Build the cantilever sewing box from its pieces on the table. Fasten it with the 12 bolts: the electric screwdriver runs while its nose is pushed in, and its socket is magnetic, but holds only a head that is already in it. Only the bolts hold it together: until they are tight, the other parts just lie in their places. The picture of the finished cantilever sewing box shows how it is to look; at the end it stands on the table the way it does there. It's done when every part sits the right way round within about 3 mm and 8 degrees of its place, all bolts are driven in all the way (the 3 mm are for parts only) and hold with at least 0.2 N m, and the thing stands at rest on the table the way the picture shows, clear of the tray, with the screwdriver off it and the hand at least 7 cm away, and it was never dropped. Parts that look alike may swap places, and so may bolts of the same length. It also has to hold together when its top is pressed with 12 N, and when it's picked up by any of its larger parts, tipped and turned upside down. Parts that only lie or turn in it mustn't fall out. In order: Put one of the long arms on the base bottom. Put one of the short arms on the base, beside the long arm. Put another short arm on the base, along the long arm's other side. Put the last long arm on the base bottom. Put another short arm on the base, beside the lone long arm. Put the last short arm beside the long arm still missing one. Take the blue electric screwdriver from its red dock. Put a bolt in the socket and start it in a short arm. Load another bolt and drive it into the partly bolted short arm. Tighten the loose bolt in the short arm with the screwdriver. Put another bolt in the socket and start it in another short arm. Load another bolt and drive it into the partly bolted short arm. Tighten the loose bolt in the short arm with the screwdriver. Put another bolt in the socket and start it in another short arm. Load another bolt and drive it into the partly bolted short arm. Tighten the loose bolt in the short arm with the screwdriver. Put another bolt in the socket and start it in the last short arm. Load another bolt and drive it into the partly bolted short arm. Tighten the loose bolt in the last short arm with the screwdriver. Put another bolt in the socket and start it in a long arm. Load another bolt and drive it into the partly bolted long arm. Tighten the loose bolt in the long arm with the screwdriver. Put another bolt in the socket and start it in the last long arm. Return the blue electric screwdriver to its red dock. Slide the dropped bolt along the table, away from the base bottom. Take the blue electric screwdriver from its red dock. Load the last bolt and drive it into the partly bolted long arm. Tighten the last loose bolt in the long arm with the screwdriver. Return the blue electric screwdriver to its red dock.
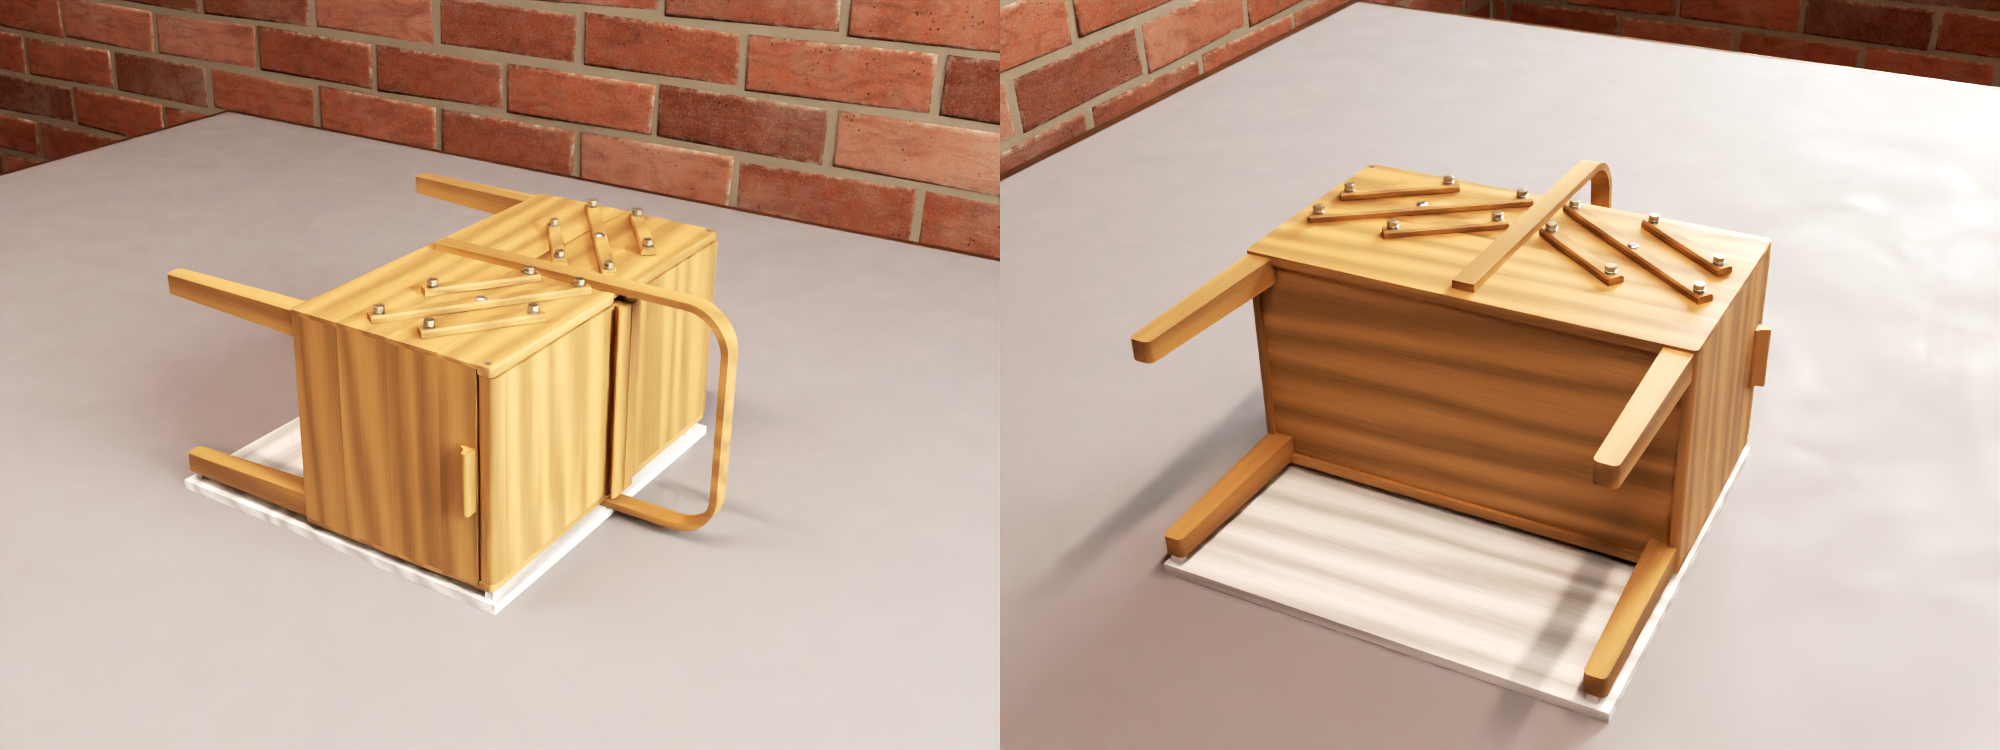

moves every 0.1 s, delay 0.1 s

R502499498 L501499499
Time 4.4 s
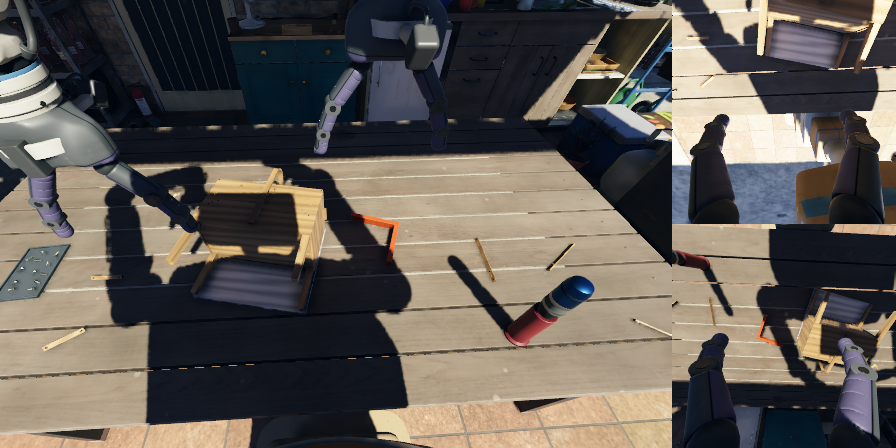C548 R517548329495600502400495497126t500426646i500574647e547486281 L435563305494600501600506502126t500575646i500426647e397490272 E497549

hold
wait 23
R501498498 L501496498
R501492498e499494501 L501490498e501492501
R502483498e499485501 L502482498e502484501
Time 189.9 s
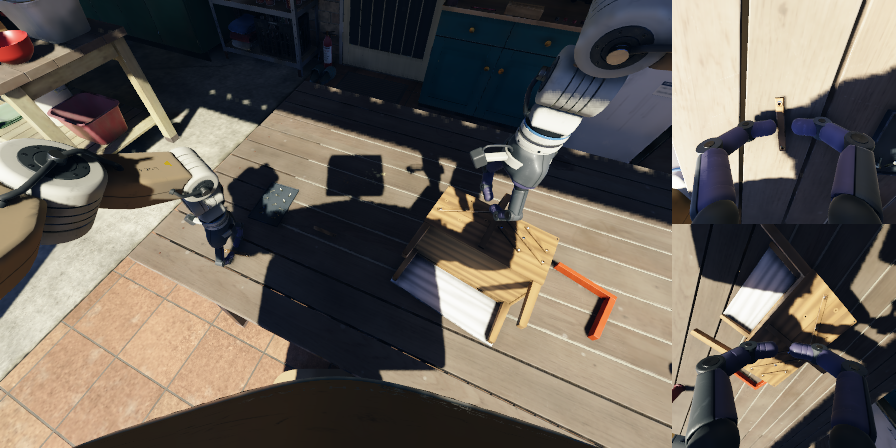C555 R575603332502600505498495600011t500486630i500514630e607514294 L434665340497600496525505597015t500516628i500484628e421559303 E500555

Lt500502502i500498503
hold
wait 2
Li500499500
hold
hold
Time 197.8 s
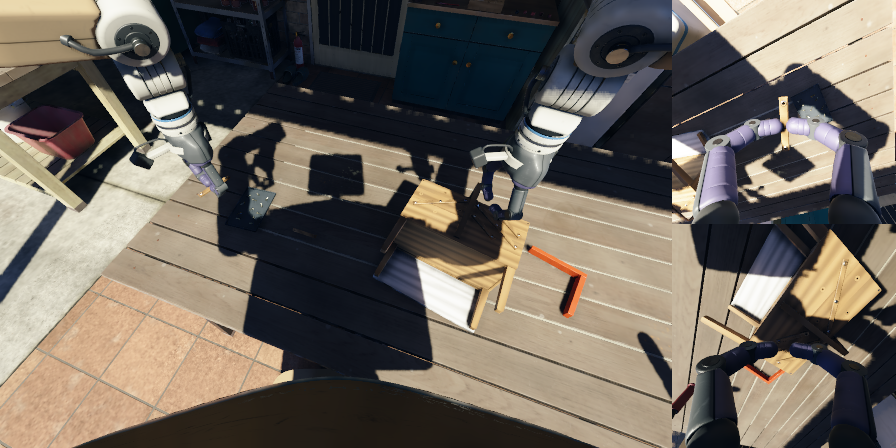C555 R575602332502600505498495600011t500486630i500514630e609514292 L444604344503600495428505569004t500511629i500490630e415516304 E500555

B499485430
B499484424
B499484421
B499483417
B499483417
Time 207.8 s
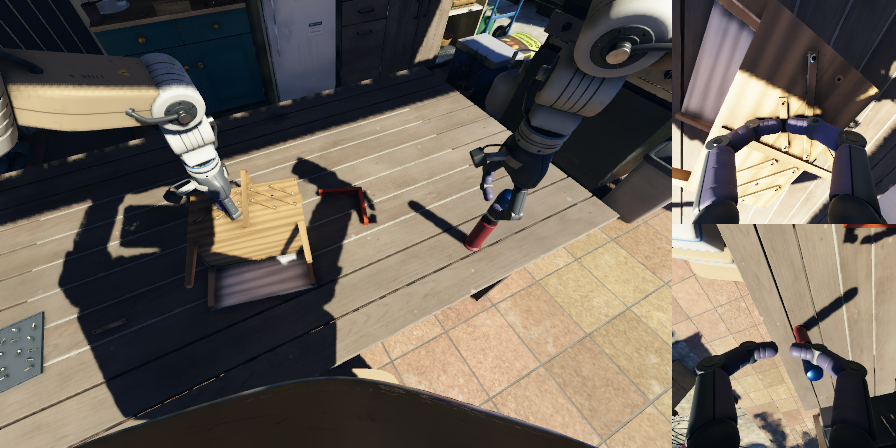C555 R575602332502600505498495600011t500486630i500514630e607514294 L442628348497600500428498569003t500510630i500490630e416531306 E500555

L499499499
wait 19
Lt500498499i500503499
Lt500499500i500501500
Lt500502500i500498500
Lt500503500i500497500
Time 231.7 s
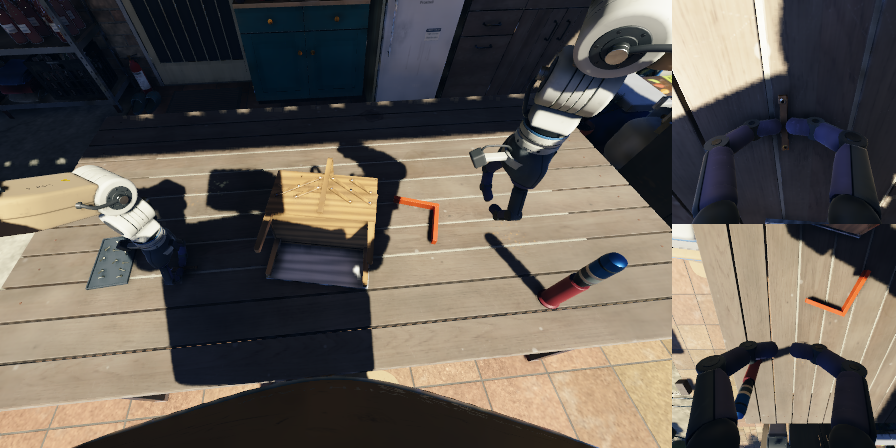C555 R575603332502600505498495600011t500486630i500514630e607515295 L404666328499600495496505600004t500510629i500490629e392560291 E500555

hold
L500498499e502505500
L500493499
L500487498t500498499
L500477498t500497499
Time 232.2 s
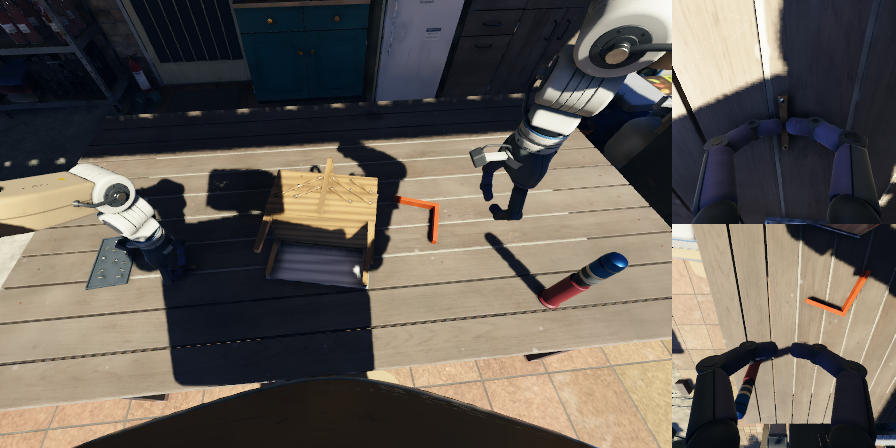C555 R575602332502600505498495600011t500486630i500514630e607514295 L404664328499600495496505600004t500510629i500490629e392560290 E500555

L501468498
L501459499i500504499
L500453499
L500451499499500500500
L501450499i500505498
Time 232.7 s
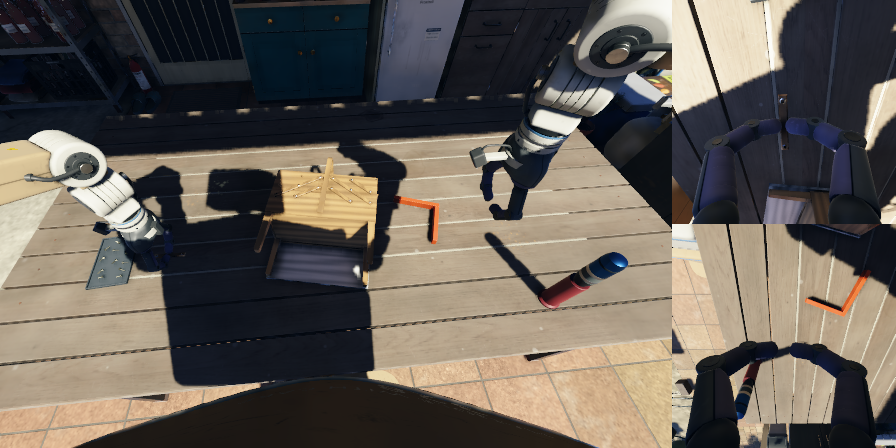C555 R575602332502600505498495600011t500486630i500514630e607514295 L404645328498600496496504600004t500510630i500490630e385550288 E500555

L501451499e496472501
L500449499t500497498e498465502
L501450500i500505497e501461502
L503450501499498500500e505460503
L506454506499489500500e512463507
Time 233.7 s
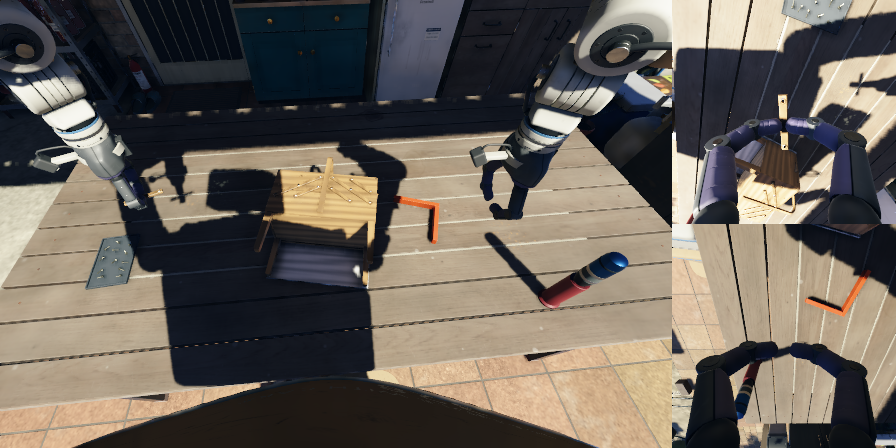C555 R575602332502600505498495600011t500486630i500514630e607515295 L410605340502600494448506586003t500510630i500490630e390520292 E500555

L510497517500473500500
L507497510500483500500
L504497504501491500500
hold
hold
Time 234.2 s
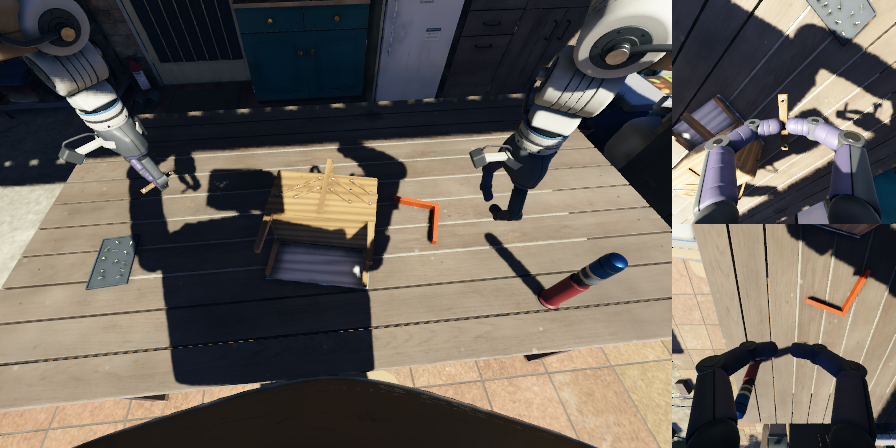C555 R575603332502600505498495600011t500486630i500514630e607515294 L415604348503600496422505562003t500510630i500490630e400521298 E500555

hold
hold
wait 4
B500500498
B500500488
B500500472
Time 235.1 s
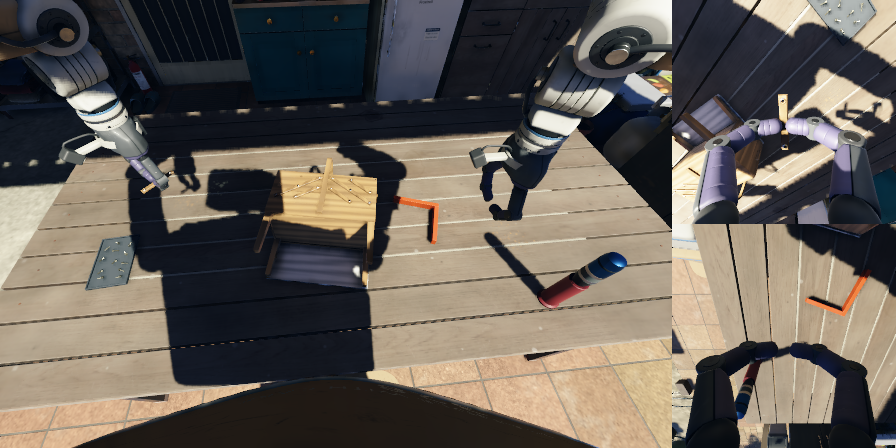C555 R575603332502600505498495600011t500486630i500514630e607515295 L415604348503600496422505562003t500510630i500490630e400521298 E500555

B500500456
B500500444
B500500434
B500500430
B500500428
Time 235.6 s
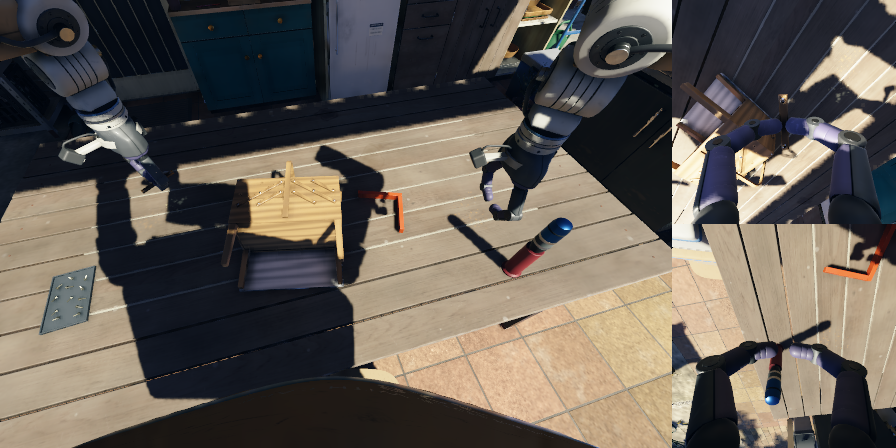C555 R575603332502600505498495600011t500486630i500514630e607515294 L415604348503600496422505562003t500510630i500490630e400521298 E500555

B500500433
B500500441
B500500453
B500500469
B500500485
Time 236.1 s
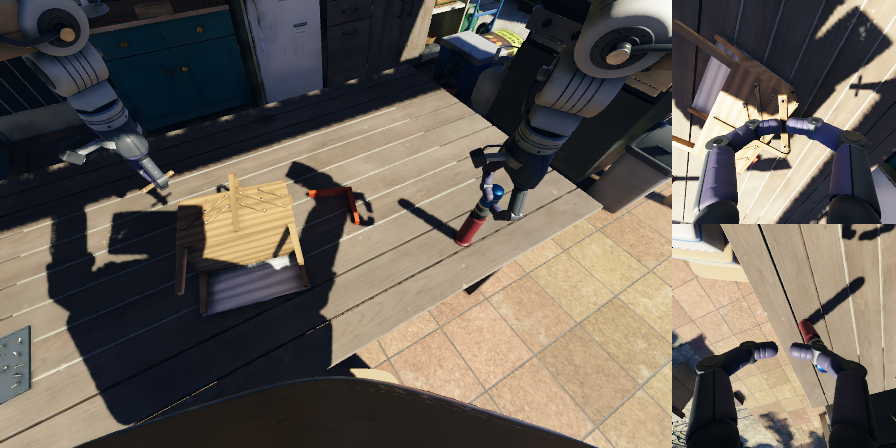C555 R575603332502600505498495600011t500486630i500514630e606515296 L415604348503600496422505562003t500510630i500490630e399521297 E500555

hold
hold
hold
hold
hold
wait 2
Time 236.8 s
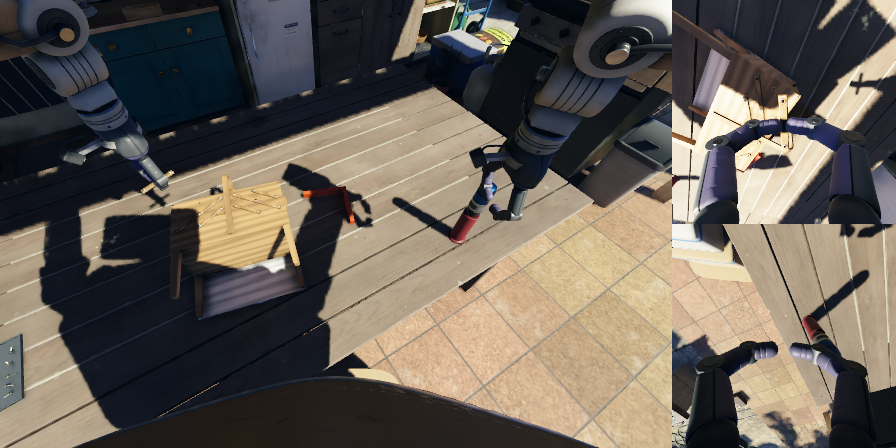C555 R575603332502600505498495600011t500486630i500514630e607515294 L415604348503600496422505562003t500510630i500490630e400521298 E500555

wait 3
L501501498500500499500
L502507499499500498500
L503516500497501497500
L503526500497501496500
L503532500498501497500
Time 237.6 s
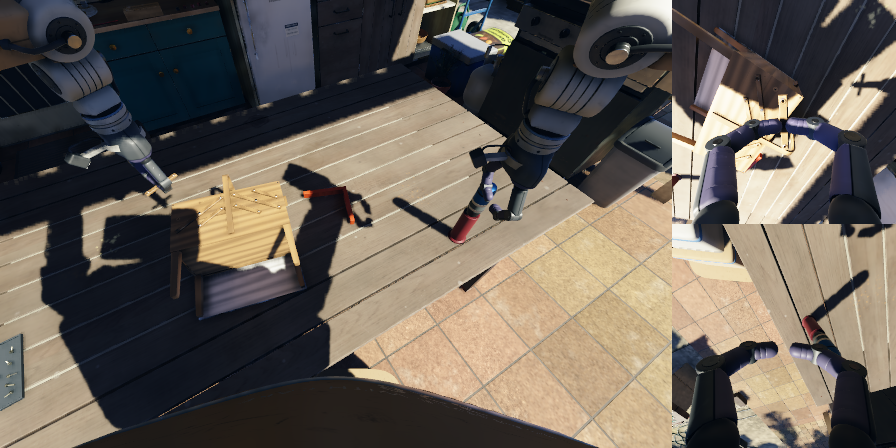C555 R575603332502600505498495600011t500486630i500514630e607515295 L415608349505600494422508562003t500510630i500490630e402523300 E500555

L501531498
L501527497
L500519498
L500513498
hold
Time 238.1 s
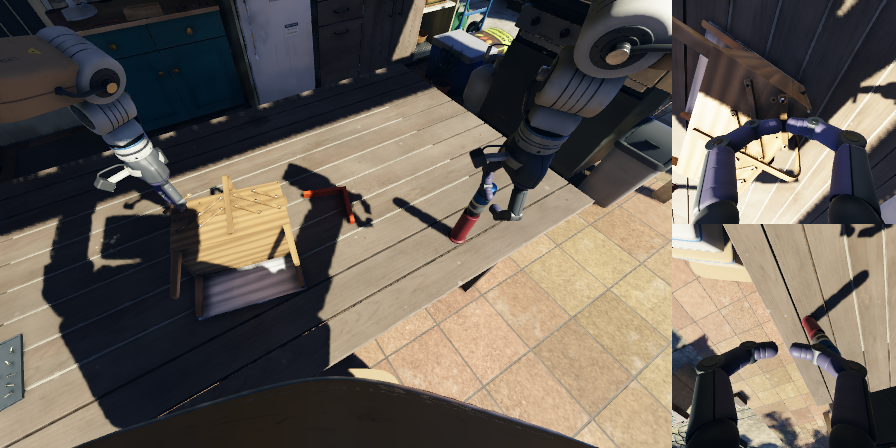C555 R575603332502600505498495600011t500486630i500514630e607514294 L416624349508599491423512563003t500510630i500490630e405534302 E500555

hold
L500498498
hold
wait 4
Lt500497499
hold
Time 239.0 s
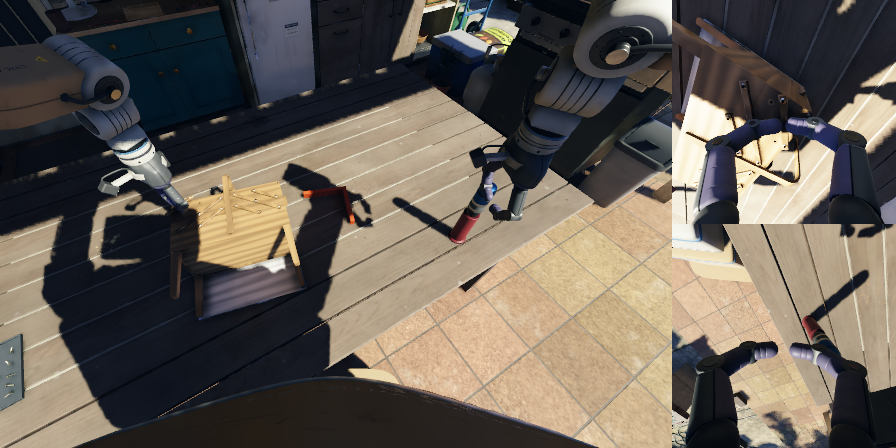C555 R575603332502600505498495600011t500486630i500514630e607515294 L416625349508599492423511563003t500510630i500490630e404534302 E500555

hold
Lt500497498
hold
hold
hold
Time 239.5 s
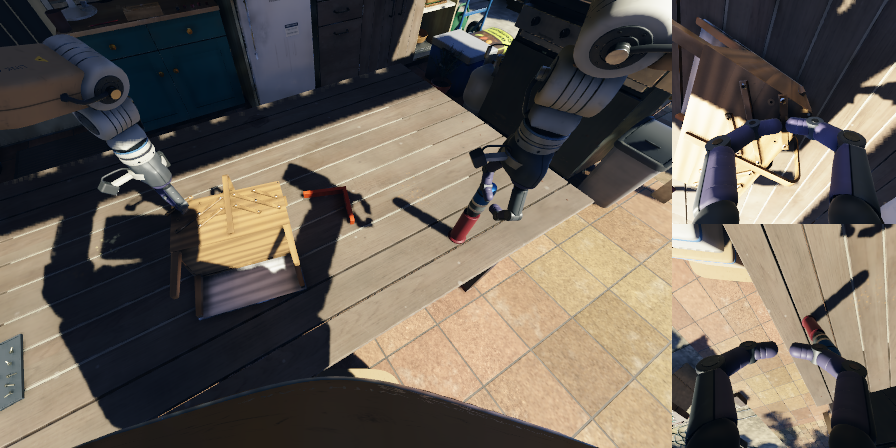C555 R575603332502600505498495600011t500486630i500514630e607515294 L416625349508599492423511563003t500510630i500490630e404534302 E500555

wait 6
L502500497
L504500497
L505501497
L505501497
L505501497
L505501497
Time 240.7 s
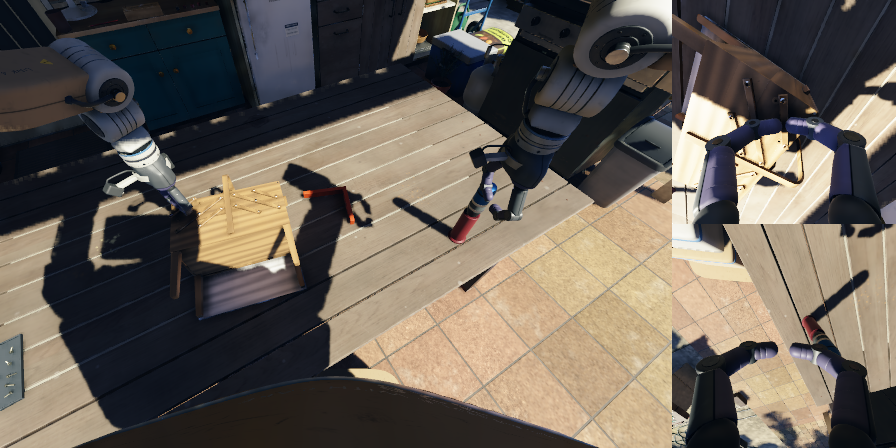C555 R575603332502600505498495600011t500486630i500514630e607515294 L418626349508599492423511563003t500510630i500490630e405535302 E500555

L505502497
L504501497
L504501497
L503501497500500499500
L501501498
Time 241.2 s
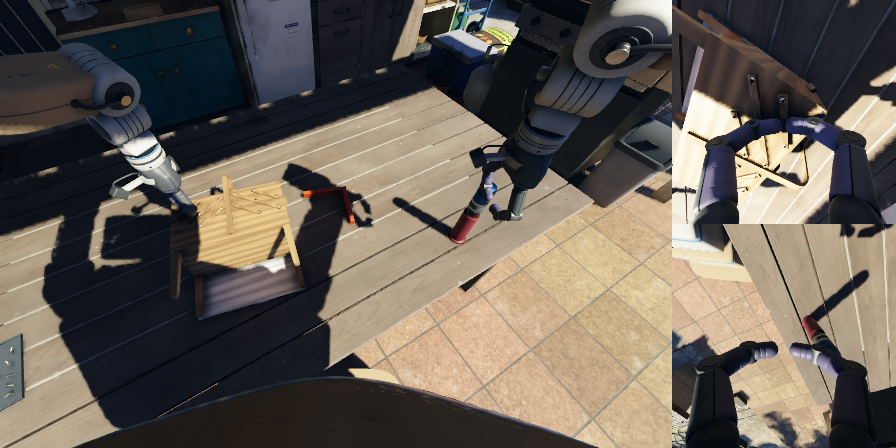C555 R575603332502600505498495600011t500486630i500514630e607515294 L420627348508599492423512563003t500510630i500490630e405536302 E500555

L500501498
L500501498
L500501498
L500498498
hold
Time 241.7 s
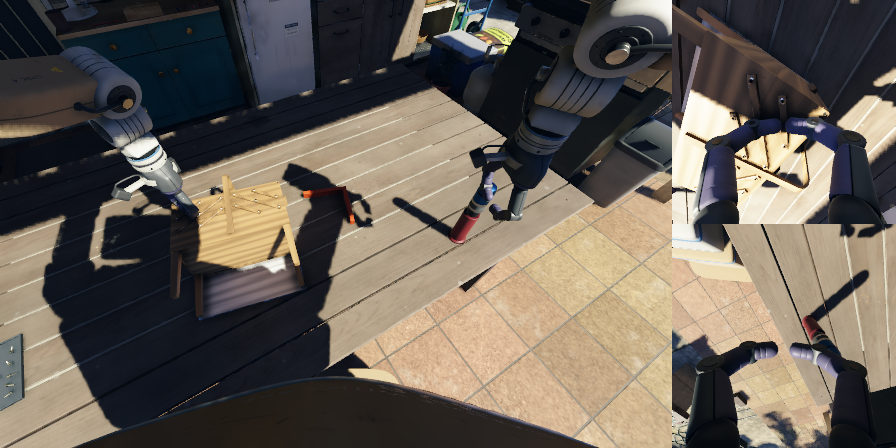C555 R575603332502600505498495600011t500486630i500514630e607515295 L420628348509599492423512563003t500510630i500490630e405536302 E500555

hold
hold
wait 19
Lt500498499i500504498
Lt500499499i500501499
Lt500501500i500499500
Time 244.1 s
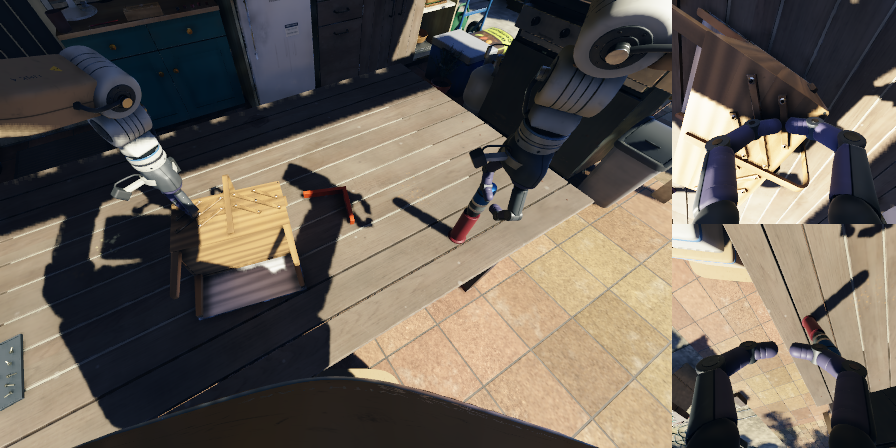C555 R575603332502600505498495600011t500486630i500514630e607515294 L420628348509599492423512563003t500510630i500490630e405536302 E500555

Lt500503500i500497500
hold
hold
Lt500501500
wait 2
L500497497
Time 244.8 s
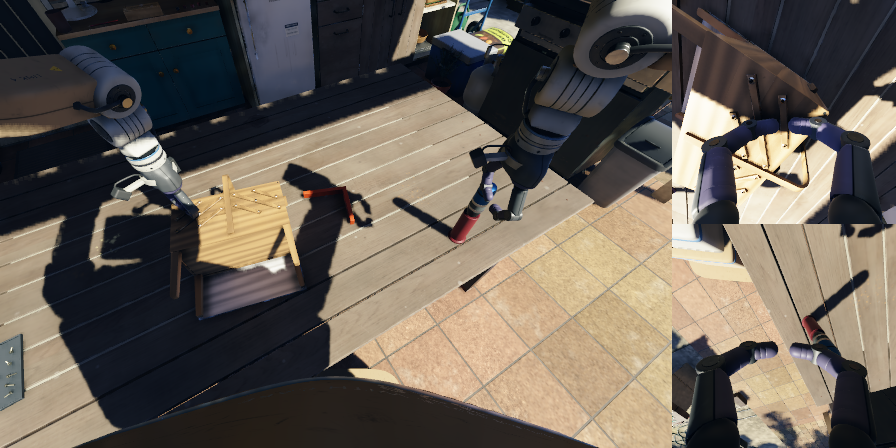C555 R575603332502600505498495600011t500486630i500514630e607515294 L420628348509599492423512563009t500513630i500487630e405536302 E500555

L500495497
L501491497
L501487498
L501482498
L501480497
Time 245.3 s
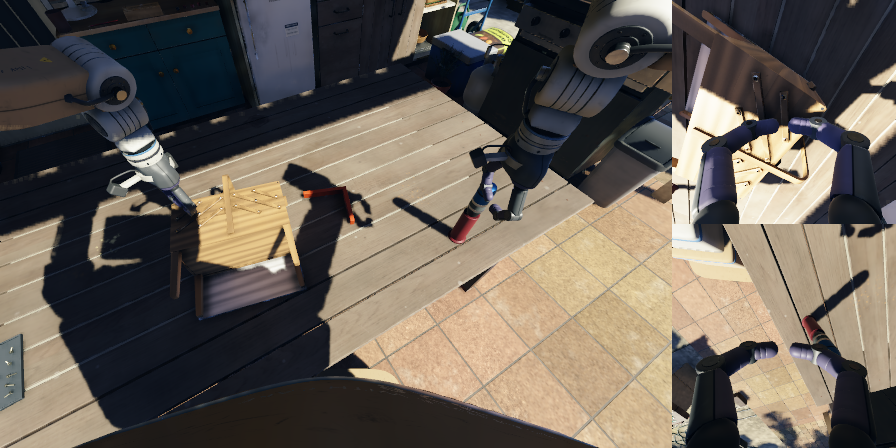C555 R575603332502600505498495600011t500486630i500514630e607515294 L420624348509599492423512563009t500513630i500487630e404534302 E500555

L501482498
L500487498
L500493498
hold
hold
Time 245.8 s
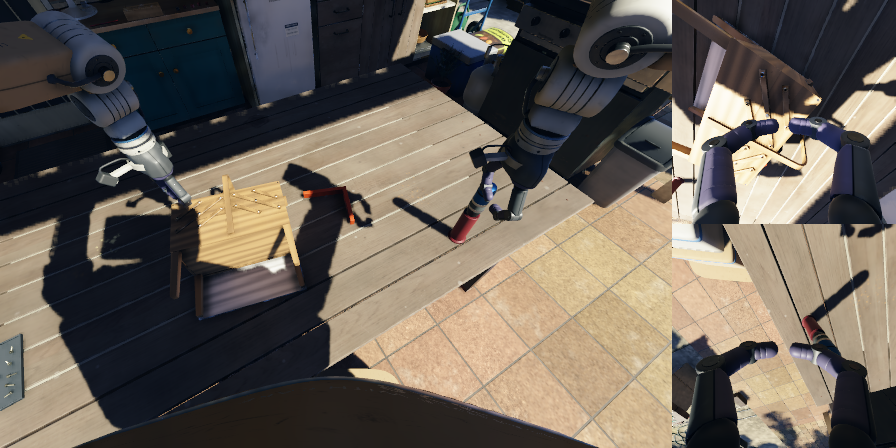C555 R575603332502600505498495600011t500486630i500514630e607515294 L420618348509599492423512563009t500513630i500487630e404530301 E500555

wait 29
Rt500498502i500502502
Rt500487511i500513511
Rt500467518i500535518
Rt500451515i500546515
Rt500455505i500543506
Rt500474499
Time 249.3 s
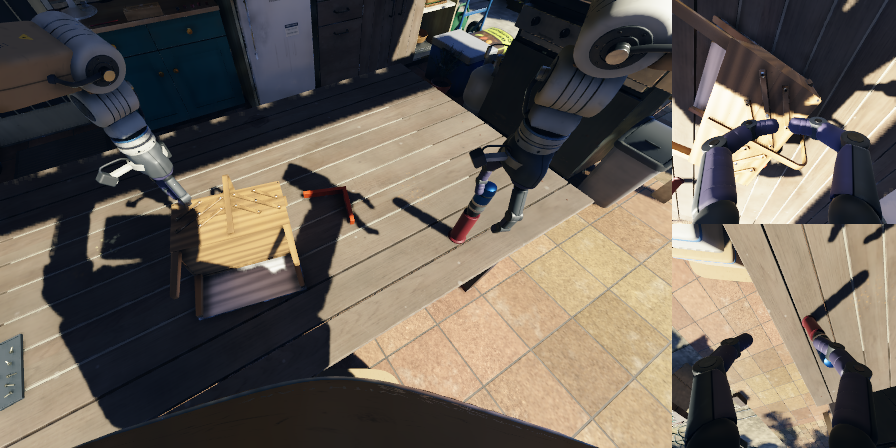C555 R575603332502600505498495600090t500445649i500551649e607515294 L420618348509599492423512563009t500513630i500487630e404530301 E500555

Rt500488497i500516497
hold
Rt500497499
R501498499500498500500t500505500i500496500 L500496498
R502498500500492500500t500509501i500493502 L500489497
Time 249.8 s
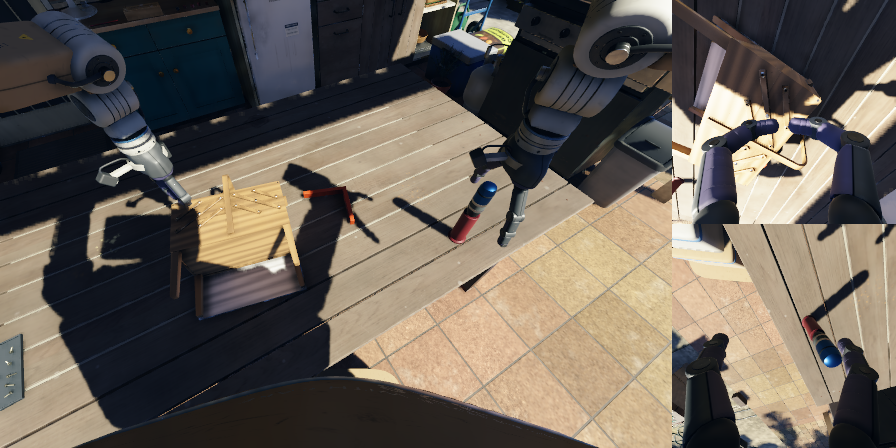C555 R575603332502600505497495600126t500427646i500572647e607514294 L420618348509599492423512563009t500513630i500487630e404530301 E500555

R504497502500485500500t500515503i500484505 L500481496
R508496505500474500500t500520503i500472505 L499470489501500501500e492478493
R511495507500466500500t500518502i500474504 L499466480501500502500
R512494508500460500500t500517501i500473501 L500470468502500503500e476472481
R512494509501458500500t500510499i500485498 L500479463502500503500e477476480
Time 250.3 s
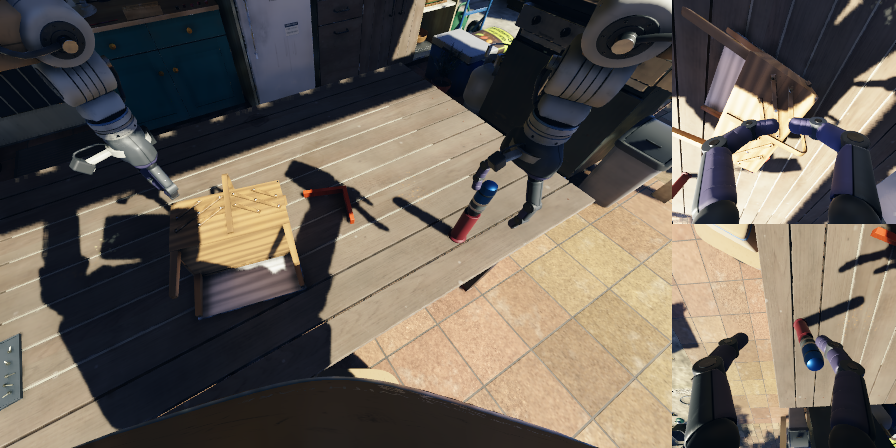C555 R580600336499600505450495586071t500453650i500541652e607512294 L420604341506600494423508563009t500513630i500487630e395518295 E500555

R513495509501456500500t500510498i500485497 L500489468501500503500
R513495508500456500500t500511497i500485494e492492501 L501495477500500502500
R513494509500456499500t500503498i500497496e493495503 L501498488
R513494509501457499500t500498499i500508498 L500498496500500500500
R513494509501456500500t500489499i500521499 L500499498
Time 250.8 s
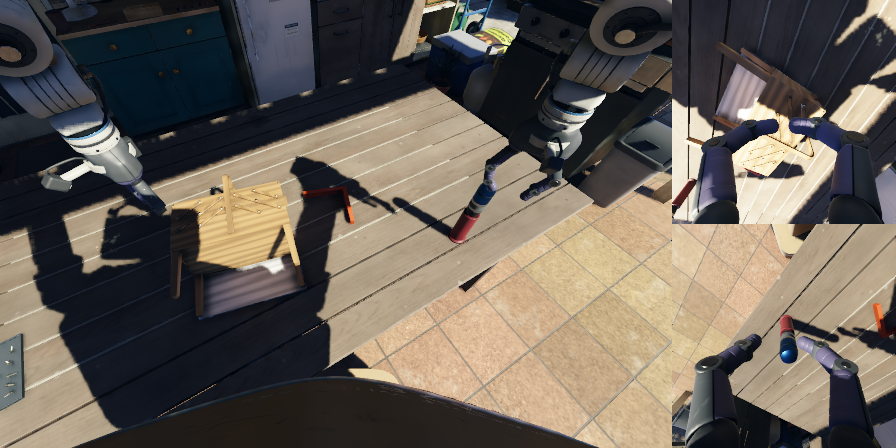C555 R586599343496600504406495533044t500464647i500525647e605510294 L420602332503600496423505563009t500513630i500487630e389515290 E500555

R512494509500457500500t500500499i500509500e493502504
R512493508500459500500t500498500i500509500
R511495506500464499500t500501500i500502500e494504504
R509495505501472499500
R505497502500482500500
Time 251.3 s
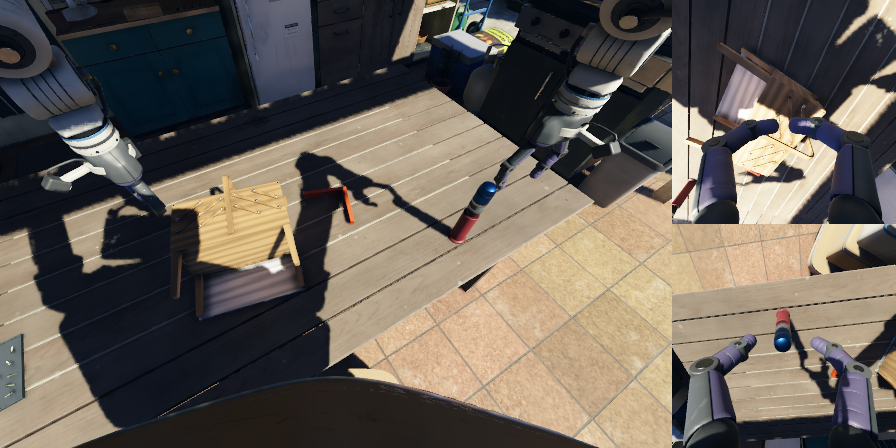C555 R591597349494600500409495460064t500459646i500540647e603510295 L420602332503600496423505563009t500513630i500487630e389515290 E500555

R503498500500491500500
hold
hold
hold
hold
B502497508
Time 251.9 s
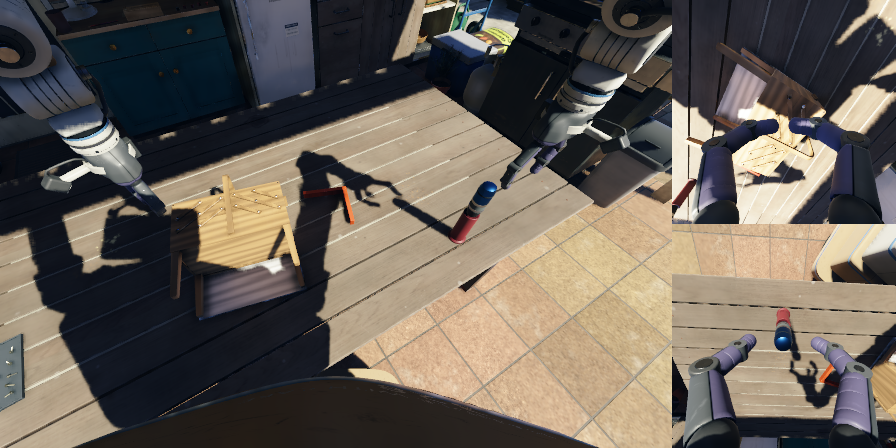C555 R592596349494600499412495453064t500459646i500540647e603509295 L420602332503600496423505563009t500513630i500487630e389515290 E500555

B504491521
B506487530
B506489527
B503494515
R499498498
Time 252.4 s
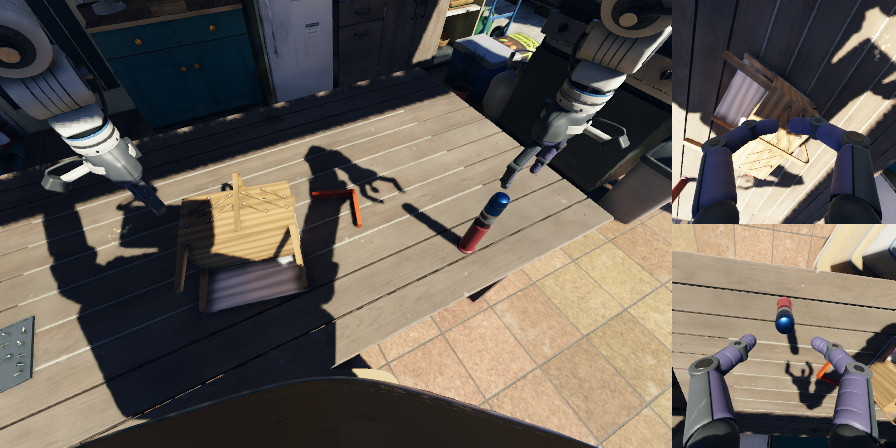C555 R591597349494600499412494453064t500459646i500540647e602510295 L420602332503600496423505563009t500513630i500487630e388515289 E500555

hold
hold
hold
hold
hold
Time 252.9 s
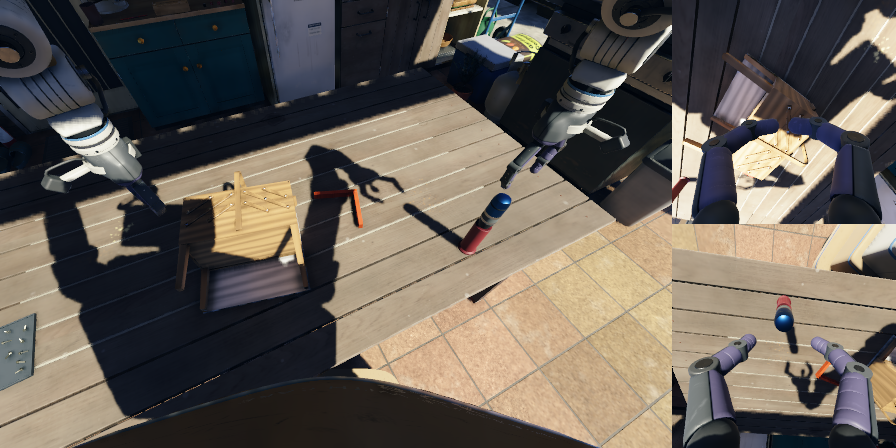C555 R592596350494600499412495453064t500459646i500540647e603510295 L420602332503600496423505563009t500513630i500487630e389515290 E500555

hold
hold
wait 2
R500502499
R500507499
R500513499
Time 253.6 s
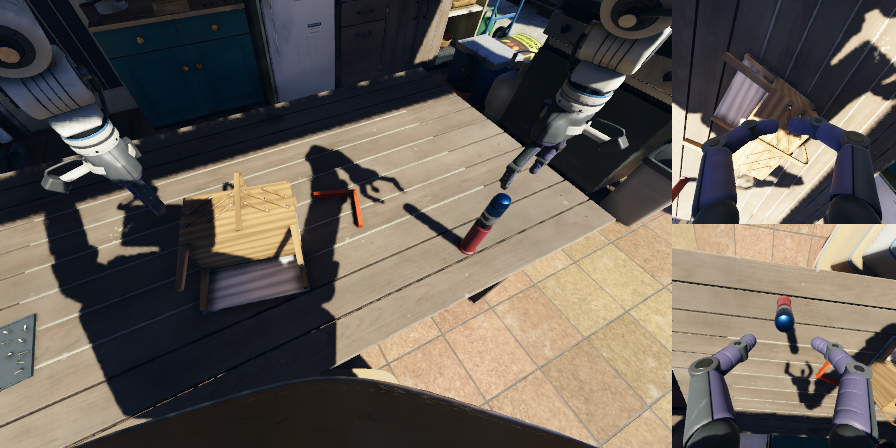C555 R592598350494600499412495453064t500459646i500540647e602510296 L420602332503600496423505563009t500513630i500487630e389515290 E500555

R500518498e501517506
R500517498
R500514498
R500507499
hold
